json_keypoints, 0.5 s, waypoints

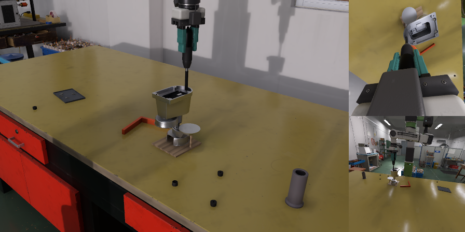R 689 -119 1092, 0 0 -100, -97 26 0, 33. Base. Camera -126 -796 1346, 67 60 -43, 67 -74 2
{"arm": {"points": [688.6, -118.8, 1211.8, 714.0, -125.9, 1091.8, 663.2, -112.1, 1091.8]}, "base": [0.0, 0.0, 0.000]}

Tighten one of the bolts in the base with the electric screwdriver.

{"arm": {"points": [689.4, -118.9, 1207.3, 698.7, -121.7, 1087.2, 679.1, -116.4, 1087.3]}, "base": [0.1, -0.5, 0.000]}
